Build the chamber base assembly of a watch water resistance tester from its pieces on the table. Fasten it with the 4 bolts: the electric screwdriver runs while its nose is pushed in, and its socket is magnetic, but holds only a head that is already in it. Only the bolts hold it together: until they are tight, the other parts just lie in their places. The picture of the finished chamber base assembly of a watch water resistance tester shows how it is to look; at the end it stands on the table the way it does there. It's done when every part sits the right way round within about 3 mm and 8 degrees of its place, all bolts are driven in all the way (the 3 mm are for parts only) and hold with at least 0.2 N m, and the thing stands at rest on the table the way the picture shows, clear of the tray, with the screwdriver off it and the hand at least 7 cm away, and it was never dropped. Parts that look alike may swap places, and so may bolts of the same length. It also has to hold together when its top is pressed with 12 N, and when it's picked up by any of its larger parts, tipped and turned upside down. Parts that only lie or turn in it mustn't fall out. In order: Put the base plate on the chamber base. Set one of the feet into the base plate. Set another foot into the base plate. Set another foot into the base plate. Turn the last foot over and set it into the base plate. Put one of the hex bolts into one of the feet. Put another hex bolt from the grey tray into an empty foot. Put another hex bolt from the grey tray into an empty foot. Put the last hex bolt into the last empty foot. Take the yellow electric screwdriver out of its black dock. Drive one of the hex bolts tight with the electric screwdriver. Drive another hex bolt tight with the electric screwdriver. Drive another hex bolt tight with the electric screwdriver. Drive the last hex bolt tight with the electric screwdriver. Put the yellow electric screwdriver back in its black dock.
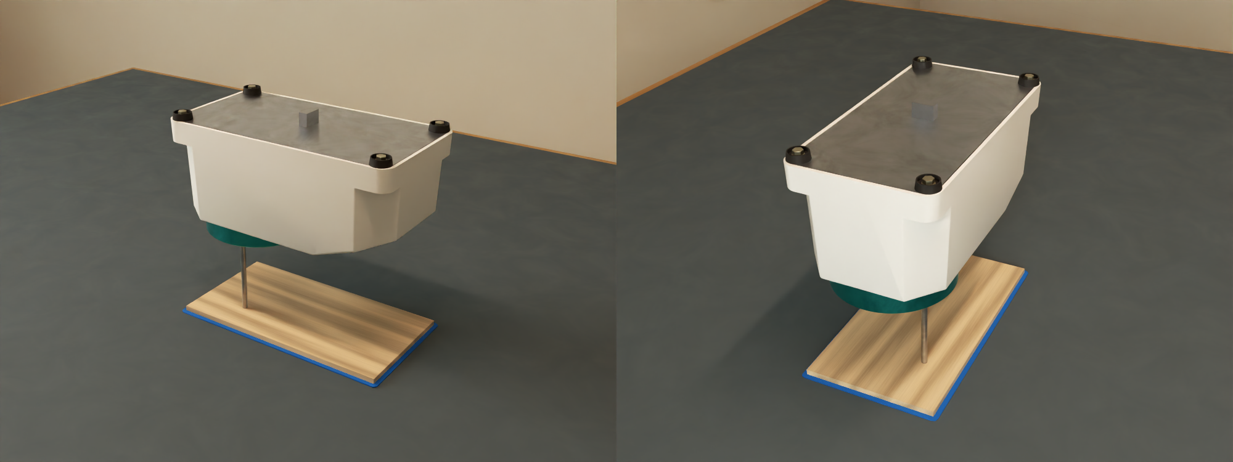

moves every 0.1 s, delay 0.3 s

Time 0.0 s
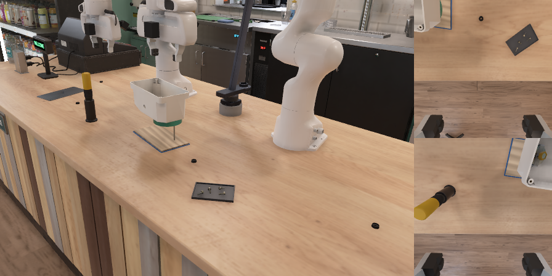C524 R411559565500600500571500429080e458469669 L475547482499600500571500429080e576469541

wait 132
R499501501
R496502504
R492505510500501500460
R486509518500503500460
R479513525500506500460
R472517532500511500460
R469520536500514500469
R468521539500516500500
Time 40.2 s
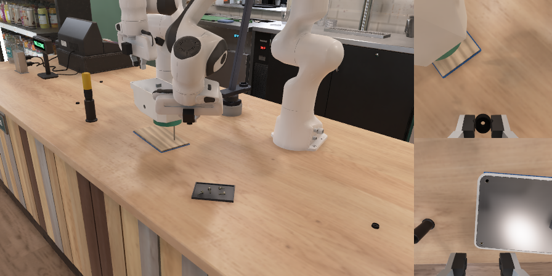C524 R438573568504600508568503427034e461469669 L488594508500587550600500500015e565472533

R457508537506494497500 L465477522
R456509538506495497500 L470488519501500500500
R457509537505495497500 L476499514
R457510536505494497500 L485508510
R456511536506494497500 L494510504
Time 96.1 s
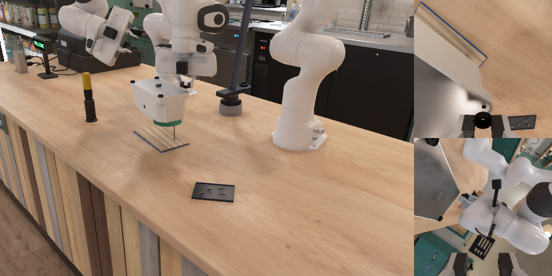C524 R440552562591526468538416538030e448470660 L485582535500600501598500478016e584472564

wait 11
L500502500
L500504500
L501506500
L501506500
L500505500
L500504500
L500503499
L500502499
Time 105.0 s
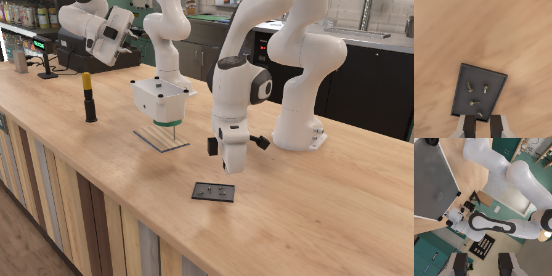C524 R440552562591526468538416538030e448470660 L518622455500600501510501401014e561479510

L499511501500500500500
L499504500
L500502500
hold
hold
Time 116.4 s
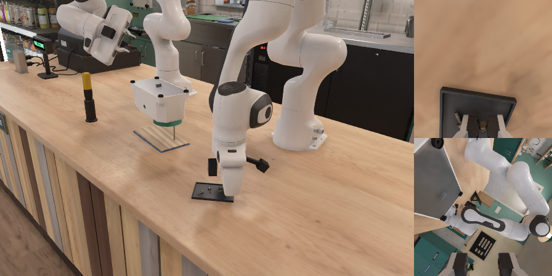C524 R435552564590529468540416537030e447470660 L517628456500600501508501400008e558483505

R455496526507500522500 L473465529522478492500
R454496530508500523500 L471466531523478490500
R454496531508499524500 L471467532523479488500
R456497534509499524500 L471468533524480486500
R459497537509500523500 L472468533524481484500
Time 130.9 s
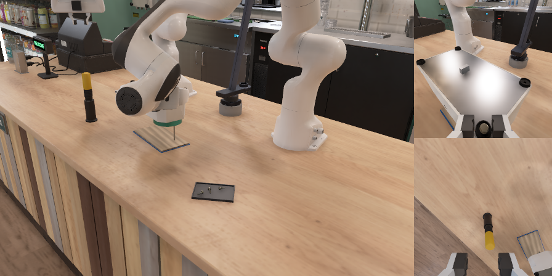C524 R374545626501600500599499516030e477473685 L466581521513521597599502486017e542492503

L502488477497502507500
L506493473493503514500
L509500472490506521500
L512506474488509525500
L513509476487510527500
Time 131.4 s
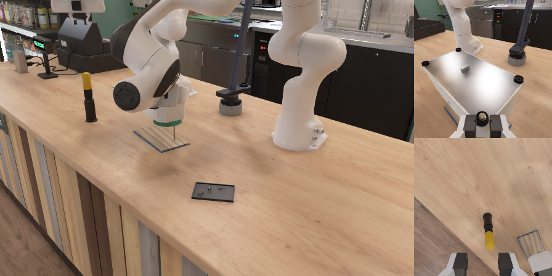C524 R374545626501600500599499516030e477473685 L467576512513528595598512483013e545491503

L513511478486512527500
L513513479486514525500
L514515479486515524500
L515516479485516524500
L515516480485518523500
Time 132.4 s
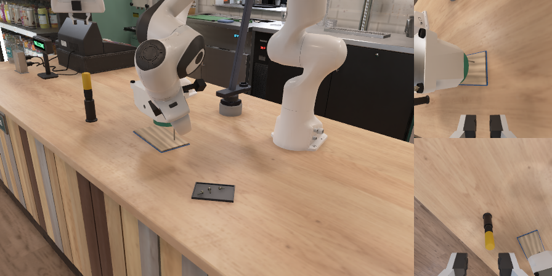C524 R374545626501600500599499516030e477473685 L482590488509577563532558425013e556480512

L515517481484523515500
L516518481484525513500
L515518482484526511500
L514517482484526510500
L514518482483526509500
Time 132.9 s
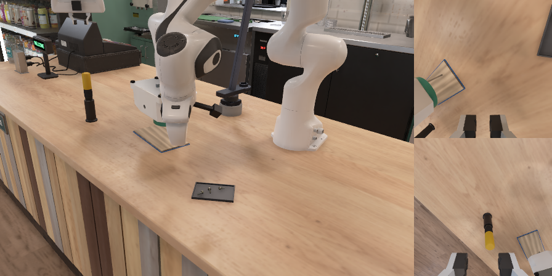C524 R374545626501600500599499516030e477473685 L489598479505592539485540410013e560477517

L515519482483526507500
L515520483486527505500
L515521482489529504500
L516523482493530502500
L516523482497530501500
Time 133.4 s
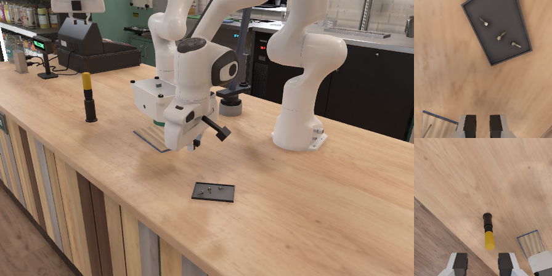C524 R374545626501600500599499516030e477473685 L496608468501600510437508423013e561476517

L515524483499529500500
L514523484500525500500
L511524488500517500500
L508523491500509501500
L505520496500504500500
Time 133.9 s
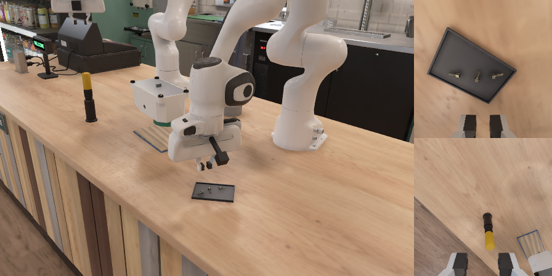C524 R374545626501600500599499516030e477473685 L505621458501600501404501471013e560482505

L503513499
L500506500
L500502500
hold
hold
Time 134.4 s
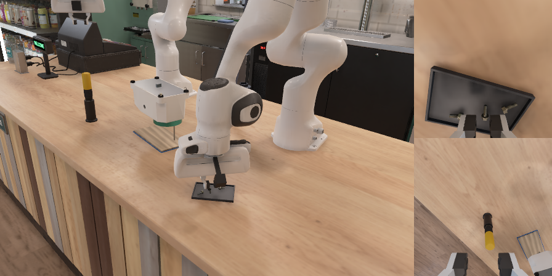C524 R374545626501600500599499516030e477473685 L507629456501600501402501480013e558487499

hold
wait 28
L499502499500501501500
L499505499500502501500
L499507500500502500500
L499506500499502500500
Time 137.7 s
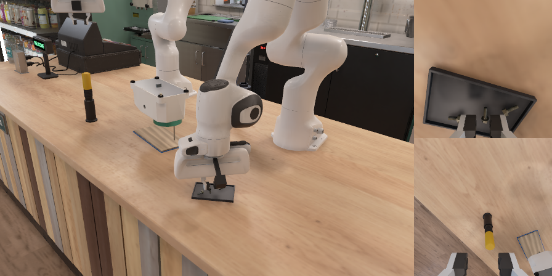C524 R374545626501600500599499516030e477473685 L507630456500600501402500481013e558487498

L499504500
L501504500500501500500
hold
L500502500
hold
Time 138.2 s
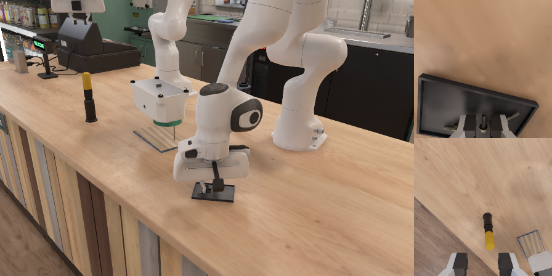C524 R374545626501600500599499516030e477473685 L507632456500600500401500483013e557489496

hold
hold
hold
hold
hold
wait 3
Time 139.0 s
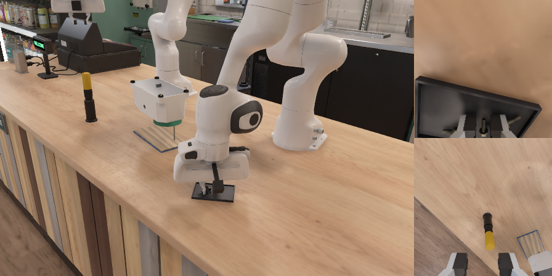C524 R374545626501600500599499516030e477473685 L507633456500600500401500484013e556489496

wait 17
L501500500500500500487
hold
L500500500
hold
hold
hold
hold
hold
hold
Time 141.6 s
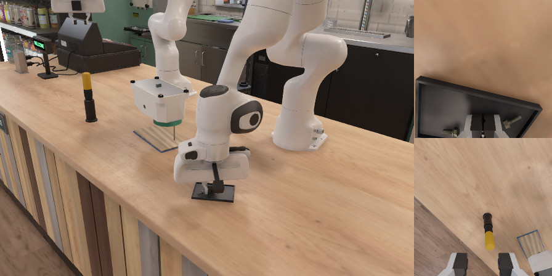C524 R374545626501600500599499516030e477473685 L507633456500600500401500484002e556489496

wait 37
R501500499 L500498500
R504500496 L500494500
R508500490500499500488 L500488500
R514500482 L500479501502499501500
R519500476500498500500 L499471502504498503500
R522499472500496500500 L497464503507496506500
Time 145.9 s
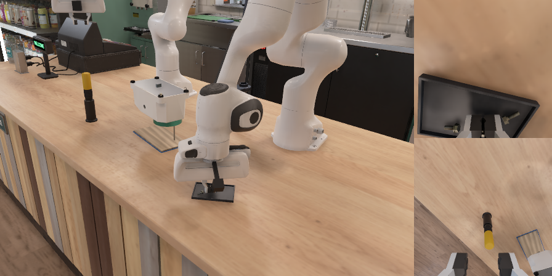C524 R376545623501600500599499517028e477473685 L507630456500600501401500484003e558488498

R523500468500495500500 L495462505510494509500
R525500465500495500500 L493459507513493511500
R526500464500494500500 L492459510516493512500
R527500464500494500500 L489458512517492513500
R527500463499494500500 L486458514518492513500
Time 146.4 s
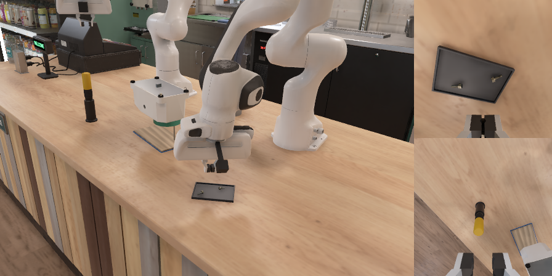C524 R388545606500600500597500524018e477473685 L505610459485598515404489473003e569479507

R528500463499494500500e496498492 L483458516519492513500
R529499462500493500500 L481458519520493514500
R530499460500493499500 L479458524521493514500
R531499458499493499500 L476459528523493514500
R532499457499493500500 L473461530525493514500
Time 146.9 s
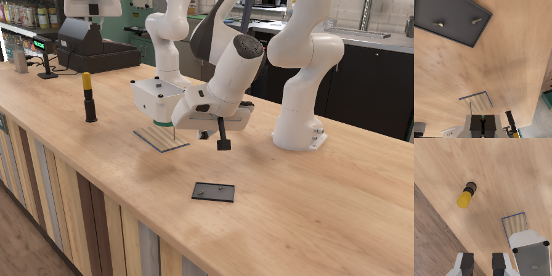C524 R401545589500600501594500534018e474472682 L498591466462584538412480456003e571473522

R533499456499492500500 L470463532525493514500
R533500455500492500500 L469465535526494513500
R533501454500492500500 L468468537526496513500
R535502455499492499500 L467472538526497513500
R534502456499493499500 L466476538525497512500
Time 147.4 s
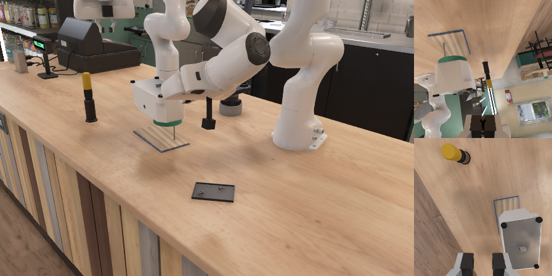C524 R418544566500600501589500546018e467470673 L484571483439552560424484437003e569471530

R533501455499493500500 L467482534522497510500
R532501455500492500500 L470488529518499508500
R533501455500492500500 L475493525512500506500
R533503455499493499500 L479496521507499503500
R534504455499493499500 L485498515e499501495
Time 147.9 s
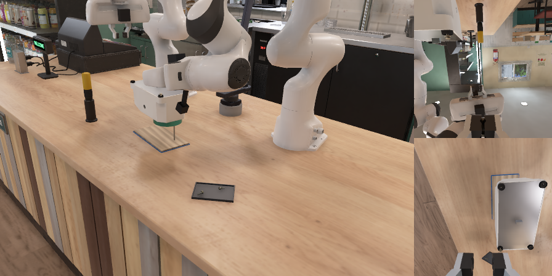C524 R438545539500600501580499559018e458470658 L466560502430511571429499430003e568472525

R533505456499493500500 L491500508
R533506458499493500500
R530507462499494500500
R523509469 L500500500
R516510477
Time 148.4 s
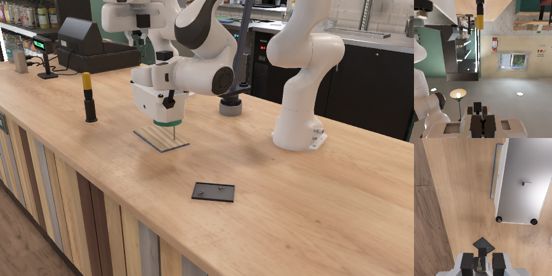C524 R453547518500600500573499568018e448477637 L460559508430507571429500429003e568473522

R508510488
R503509496
hold
hold
hold
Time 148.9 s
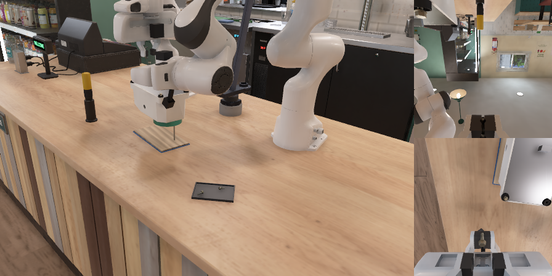C524 R461552508500600500571500570018e446483627 L460559508429507571429500429003e568473522

hold
R500500500
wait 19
R500502499
R500505499
R500507499
R500507500
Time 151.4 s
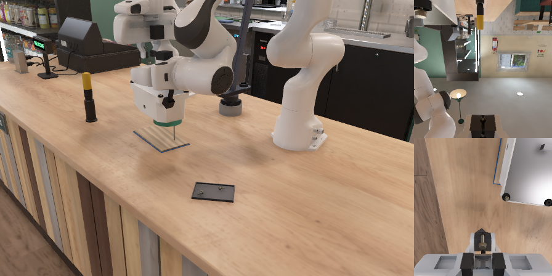C524 R461552508500600500571500570018e446483627 L460559508430507571429500429003e568473522

R500506500
R500505501
hold
R500502500
hold
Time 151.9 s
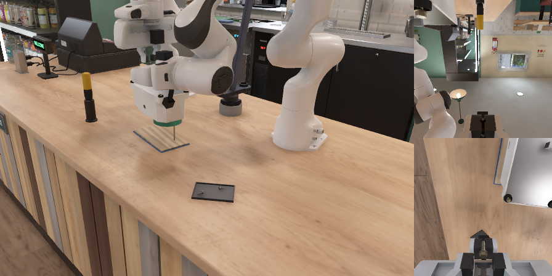C524 R461555508500600500571500570018e446483626 L460559508430507571429500429003e568473522

hold
hold
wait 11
R500500500500499500482
hold
hold
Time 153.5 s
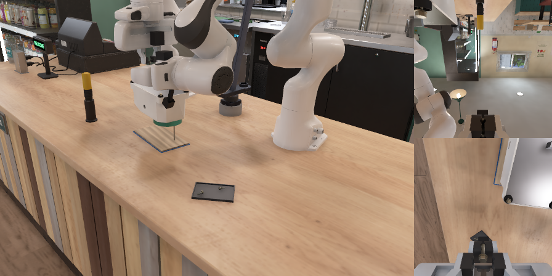C524 R461556508500600500571500570018e446483626 L460559508430507571429500429003e568473522

hold
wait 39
L500500500500500501515
L500500500500500501510
hold
hold
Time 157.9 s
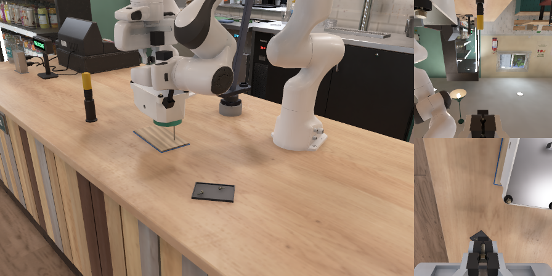C524 R461556508500600500571500571008e446483626 L460559508430507571429500429003e568473522

R498500502 L502500498
R494500505 L505500495
R492501513 L509503487500500498500
R491504526 L511508477500500496500
R497508538 L509515468500500491504
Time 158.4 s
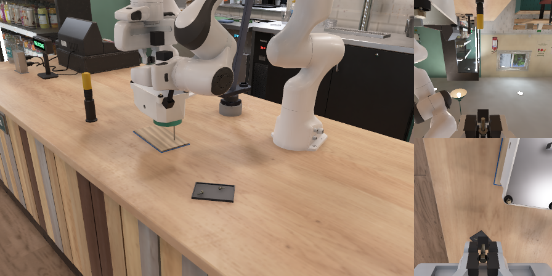C524 R460556509500600500570500571008e446482627 L461559507429506571429500429013e568473522

R505513545 L505523461499498482500
R513517548 L500530458498497475500
R516516550501501500500 L498533456497495471497
R514515552 L496535455497493469500
R507512553 L494536455496491469500
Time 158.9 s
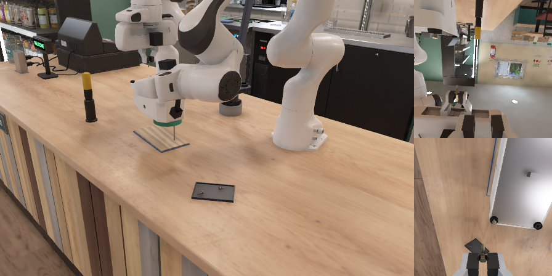C524 R461561528500600499570500571008e452474643 L464569490432524569433516428017e570477510

R498511554500500499500 L494538456495489470507
R490509553499500498500 L496538457494487471500
R485509551498500497500 L499538458493486472500
R483511547497500496500 L503540459492485473500
R485515539497500496500e514505535 L511541464491484474500
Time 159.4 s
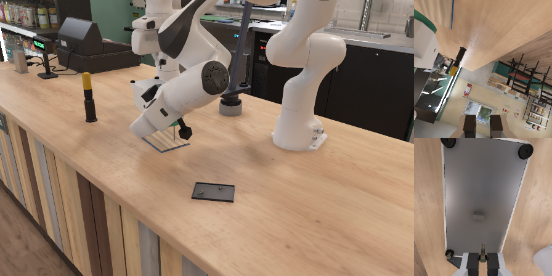C524 R463568556502600498571500570008e467470667 L463588466445562556462542417014e564485498

R490520528498500497500 L522540472491483475500
R495520517499500499500 L533535483490482476500
R498516508 L542527497489482477500
R499510502500500500500 L547521508487482478500
L550519513486481479500
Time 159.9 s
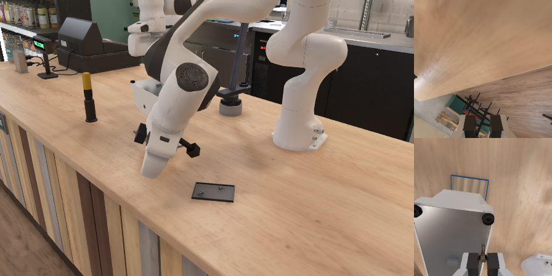C524 R457576574507600493571500570008e472471682 L469607450465587535503539408014e555490496

R500501500 L548519514487482481500
L542519513489485485500
L533521511491489489500
L523524508494493493500
L514523506
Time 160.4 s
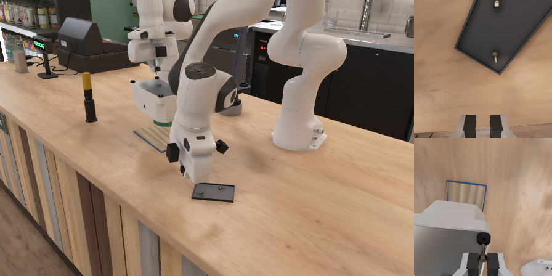C524 R456579575507599493571500570008e472471681 L494618454492599508544511411014e552484507

L506518503
L501510501
hold
hold
hold
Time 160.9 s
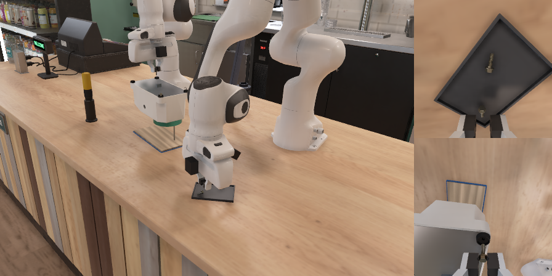C524 R456579575507599493571500570008e472471681 L503629456499600500552501415014e548487506

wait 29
R501501500 L500502500
R501503500 L500504501500499500500
R501504500 L500505501
R500504500 L500505501
R500503500 L500505500
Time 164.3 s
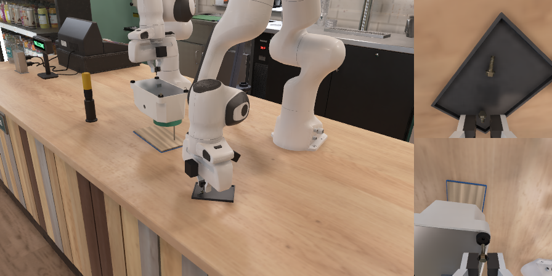C524 R456580575507599493571500570008e472471680 L503630457499600500552501415014e547488505

R500502500 L500504500
L500503500
hold
L500502500
L500501500
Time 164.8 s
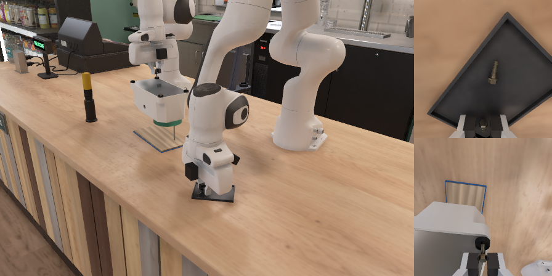C524 R457581575507599493571500570008e471471679 L502632457499600500553501415014e546489504

hold
hold
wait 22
L500500500500500499486
R500501500499500500500
R500501500498500500500
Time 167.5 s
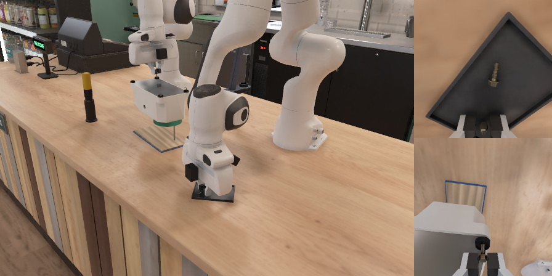C524 R457581575507599493571500570008e471471679 L503633457499600500553500415014e546489504

R500501500
R500502499
R500503499
hold
R499501500
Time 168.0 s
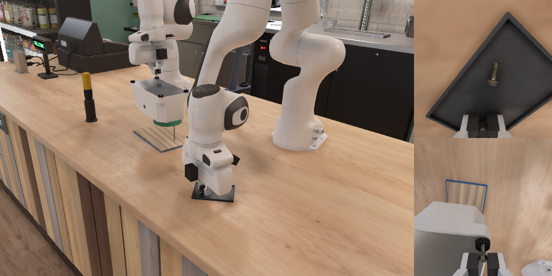C524 R457582575507599491571501570008e471471679 L503633457500600500553500415008e545489504

hold
hold
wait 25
R500500500501500501500
R500500500502500503500
R500501500
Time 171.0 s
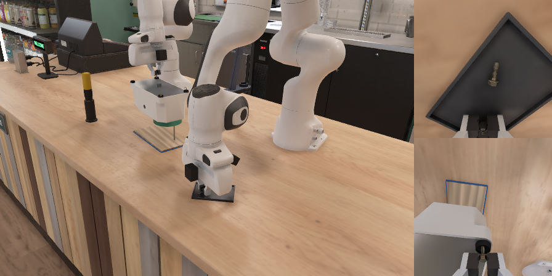C524 R456582575507599491571501570008e471471679 L503633457500600500553500415008e545489504

R501502500
hold
R500502501
R500502501
hold
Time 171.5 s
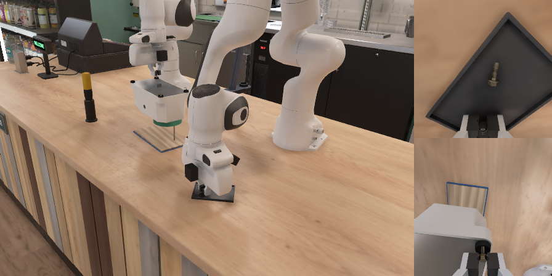C524 R456583575505600493571501570008e471471678 L503633457500600500553500415008e545489504

hold
hold
R500501500
hold
hold
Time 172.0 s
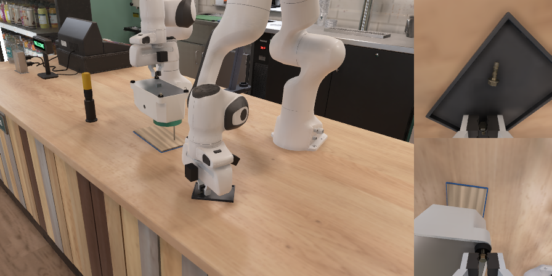C524 R456584575505600493571502570008e471471678 L503633457500600500553500415008e545489504

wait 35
R500500500500500500514
R500500500500500500509
hold
hold
R500498500 L500498500
R500493500 L500492499
R496489501 L500484500
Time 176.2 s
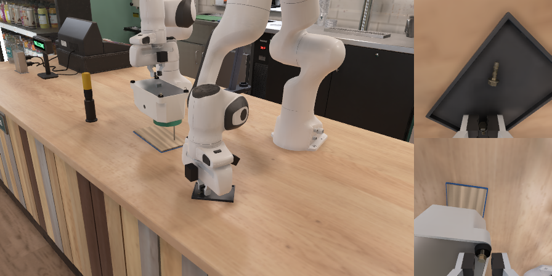C524 R456584575505600493571502570017e471471678 L503633457500600500553500415008e545489504

R486487503 L498473504500499500500
R473486506 L494464510
R462486509 L486458517500498500500
R455486511 L479458524501497499500
R451488512 L475462530502496498500
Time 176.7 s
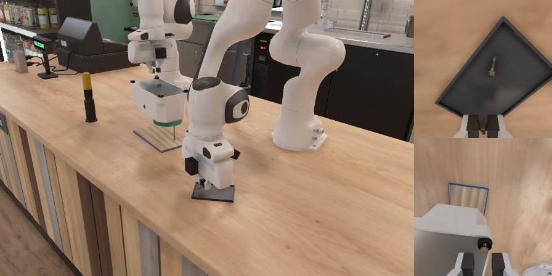C524 R453579576505600493571502570017e472471682 L502624458500600500554500416008e551483511

R450489512 L473466535505496496500
R449491513 L472467539510496492500
R449492513 L471468541514496489500
R449494512 L471471542516496487500
R449494512 L471473543517496486500
